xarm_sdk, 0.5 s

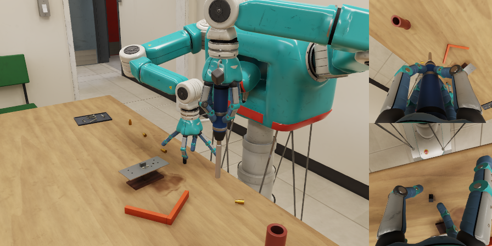R 297 -32 799, -1 0 -100, 84 54 -1, 43, tips 0 -28 124, 96 0 109, 0 28 123, -96 0 109. L 430 273 1059, 0 0 -100, 100 0 0, 23, tips 0 17 121, 18 0 122, 0 -20 122, -19 0 122. Base. Camera 860 783 1315, -51 -77 -38, -83 55 1
right.set_servo_cartesian([297.3, -32.4, 799.0, -179.5, -0.1, 123.0])
right.set_gripper_position(291)
right.move_thumb(0.0, -28.3, 123.5)
right.move_index(96.1, 0.0, 108.6)
right.move_middle(0.0, 28.3, 123.2)
right.move_ring(-95.8, 0.0, 108.8)
left.set_servo_cartesian([430.2, 273.2, 1059.3, -180.0, 0.0, 90.0])
left.set_gripper_position(158)
left.move_thumb(0.0, 17.3, 121.4)
left.move_index(18.4, 0.0, 121.7)
left.move_middle(0.0, -19.6, 121.8)
left.move_ring(-18.8, 0.0, 121.8)
base.move(0.0, 0.0, 0.0)

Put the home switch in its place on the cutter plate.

right.set_servo_cartesian([300.8, -32.6, 797.8, -179.4, -0.1, 113.4])
right.set_gripper_position(186)
right.move_thumb(0.0, -21.4, 123.6)
right.move_index(96.4, 0.0, 108.3)
right.move_middle(0.0, 21.4, 123.4)
right.move_ring(-96.1, 0.0, 108.5)
left.set_servo_cartesian([430.1, 273.1, 1060.3, -179.9, 0.0, 90.1])
left.set_gripper_position(57)
left.move_thumb(-0.5, -9.9, 101.9)
left.move_index(-19.6, 2.0, 89.7)
left.move_middle(0.0, 20.3, 88.8)
left.move_ring(20.2, 2.0, 88.8)
base.move(0.2, 0.0, 0.0)
